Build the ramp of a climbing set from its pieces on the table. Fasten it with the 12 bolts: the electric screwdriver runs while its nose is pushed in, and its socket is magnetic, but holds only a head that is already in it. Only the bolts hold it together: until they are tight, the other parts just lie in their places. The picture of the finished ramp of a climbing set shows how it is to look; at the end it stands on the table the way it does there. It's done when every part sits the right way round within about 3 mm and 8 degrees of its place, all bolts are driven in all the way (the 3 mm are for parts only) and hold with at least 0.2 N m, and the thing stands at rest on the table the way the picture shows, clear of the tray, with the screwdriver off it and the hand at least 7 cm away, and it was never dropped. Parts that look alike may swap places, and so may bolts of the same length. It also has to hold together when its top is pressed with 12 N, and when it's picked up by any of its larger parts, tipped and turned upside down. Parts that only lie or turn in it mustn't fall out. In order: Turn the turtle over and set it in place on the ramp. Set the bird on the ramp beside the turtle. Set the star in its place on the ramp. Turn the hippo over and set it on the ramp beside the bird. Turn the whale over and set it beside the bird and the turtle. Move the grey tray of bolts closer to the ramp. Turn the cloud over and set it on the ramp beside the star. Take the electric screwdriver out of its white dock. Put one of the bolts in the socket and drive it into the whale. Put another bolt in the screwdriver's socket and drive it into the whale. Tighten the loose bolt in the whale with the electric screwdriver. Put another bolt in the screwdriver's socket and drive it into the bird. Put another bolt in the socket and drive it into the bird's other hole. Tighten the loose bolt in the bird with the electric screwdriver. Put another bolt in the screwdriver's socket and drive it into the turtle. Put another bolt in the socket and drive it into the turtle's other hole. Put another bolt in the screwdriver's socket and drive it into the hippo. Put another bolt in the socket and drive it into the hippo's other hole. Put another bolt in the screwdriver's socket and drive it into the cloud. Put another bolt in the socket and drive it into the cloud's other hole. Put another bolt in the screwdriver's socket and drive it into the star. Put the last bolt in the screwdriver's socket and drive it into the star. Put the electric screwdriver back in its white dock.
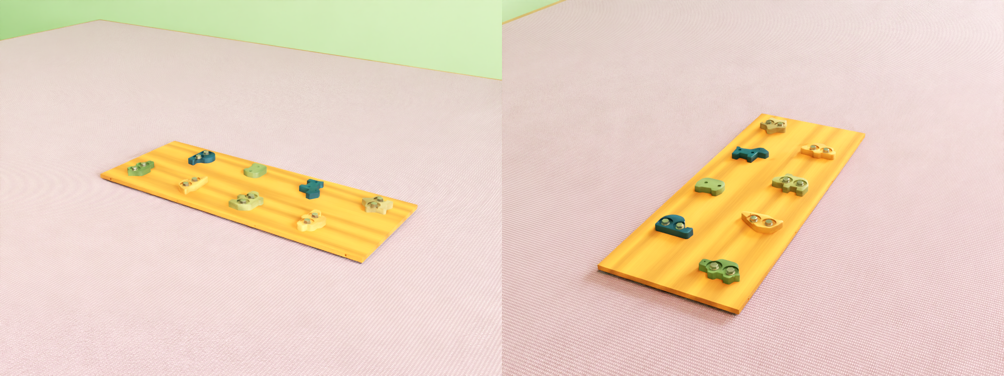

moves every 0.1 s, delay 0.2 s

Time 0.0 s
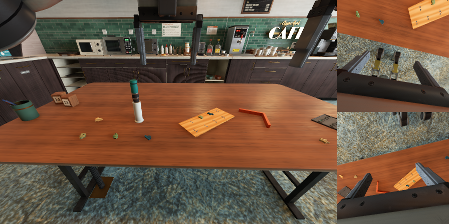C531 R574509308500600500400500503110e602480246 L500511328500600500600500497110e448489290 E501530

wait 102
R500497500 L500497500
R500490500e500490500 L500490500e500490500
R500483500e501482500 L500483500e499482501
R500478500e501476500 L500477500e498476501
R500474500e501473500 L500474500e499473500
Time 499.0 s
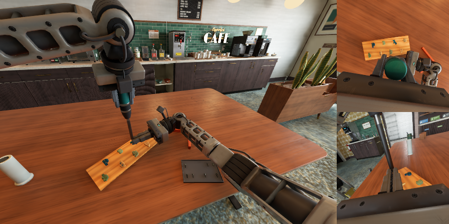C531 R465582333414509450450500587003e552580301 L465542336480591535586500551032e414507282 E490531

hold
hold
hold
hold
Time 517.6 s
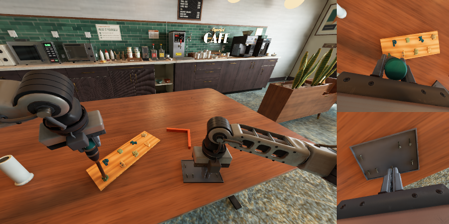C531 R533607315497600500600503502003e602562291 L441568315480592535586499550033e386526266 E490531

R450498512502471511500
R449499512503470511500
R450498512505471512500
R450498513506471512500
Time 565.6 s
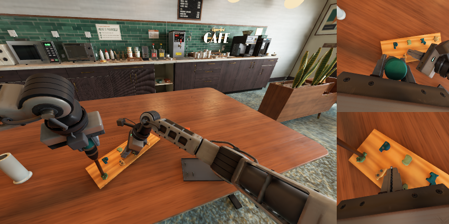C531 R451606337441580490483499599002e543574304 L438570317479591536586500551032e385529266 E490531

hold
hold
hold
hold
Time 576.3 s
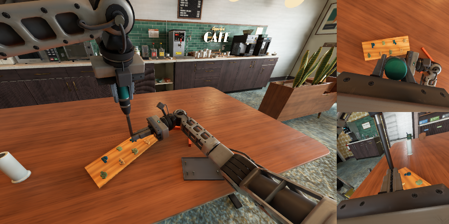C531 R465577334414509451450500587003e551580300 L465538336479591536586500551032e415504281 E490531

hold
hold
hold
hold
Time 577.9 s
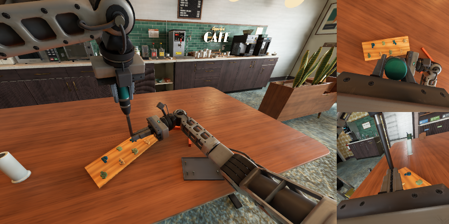C531 R465577334414509450450500587003e551580300 L465538336479591536586500551032e415504281 E490531

hold
hold
hold
hold
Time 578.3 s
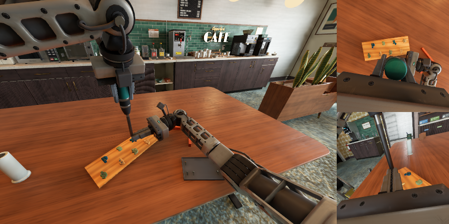C531 R465578334414509450450500587003e551580300 L465538336479591536586500551033e415504281 E490531

hold
hold
hold
hold
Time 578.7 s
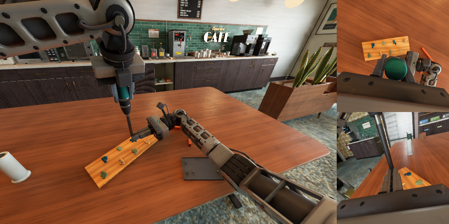C531 R465577334414509450450500587003e551580300 L465538336479591536586500551033e415504281 E490531

hold
hold
hold
hold
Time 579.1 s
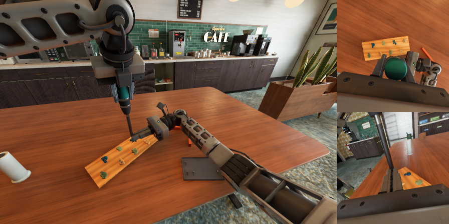C531 R465578334414509451450500587003e551580300 L465538336479591536586500551033e415504281 E490531

hold
hold
hold
hold
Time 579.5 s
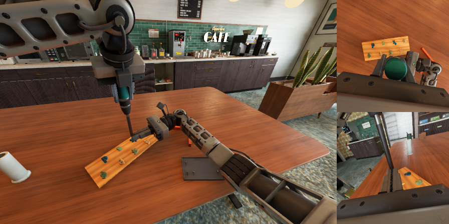C531 R465578334414509450450500587003e551580300 L465538336479591536586500551033e415504281 E490531

hold
hold
hold
hold
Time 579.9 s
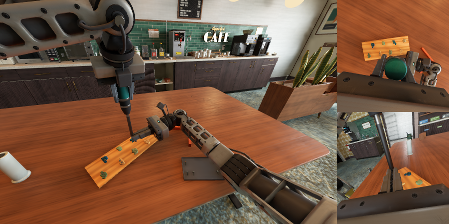C531 R465577334414509450450500587003e551580300 L465538336479591536586499551033e415504281 E490531

hold
R500499500
hold
hold
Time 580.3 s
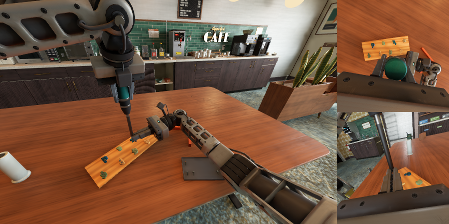C531 R465578334414509450450500587003e551580300 L465538336479591536586499551033e415504281 E490531

R500498500
hold
hold
hold
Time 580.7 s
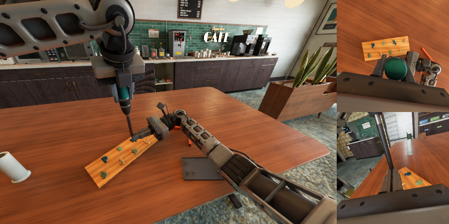C531 R465578334414509450450500587002e551580300 L465538336479591536586500551033e415504281 E490531

hold
hold
hold
hold
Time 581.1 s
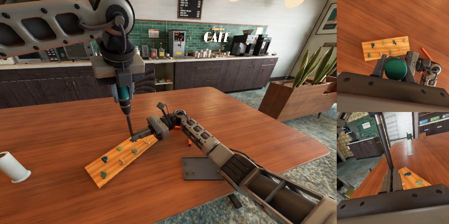C531 R465578334414509450450500587003e551580300 L465538336479591536586500551033e415504281 E490531

hold
R500499500499500500506
R500501499
R500502500
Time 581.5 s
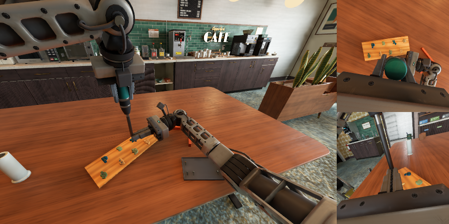C531 R465578334414509451450500587003e551580300 L465538336479591536586500551033e415504281 E490531

R501503500500499501500
R501503500
R501504501500500500500
R504505503
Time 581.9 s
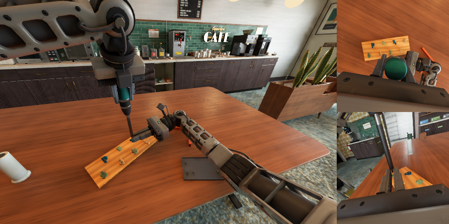C531 R465579334414508450450500586008e551580300 L465539336479591536586500550032e415505281 E490531

R508506505
R512505507498501495500
R515503508494502487500
R518502506490503479500 L500500500
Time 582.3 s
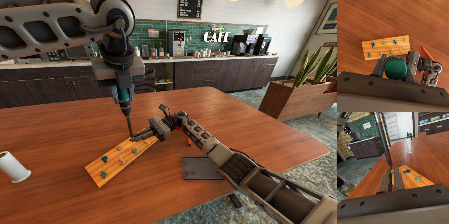C531 R468580335414509450450501587008e551580300 L465540336479591535586500550032e415505281 E490531

R523503502487506472500 L500502501
R526507496485509467500 L499510503
R527509490485512466500 L498520507
R527510486486514467500 L497529510
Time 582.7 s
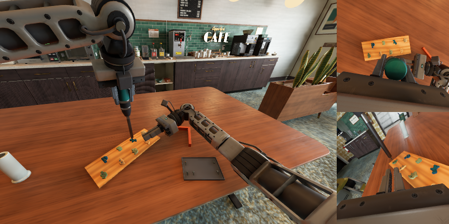C531 R477582337417531453462532587008e559576303 L465541336479591535586500550032e415505282 E490531

R528511484487516468500 L498534512
R528510484488519468500 L498532510
R529509485489521469500 L498526507
R529509485491523470500 L499518504
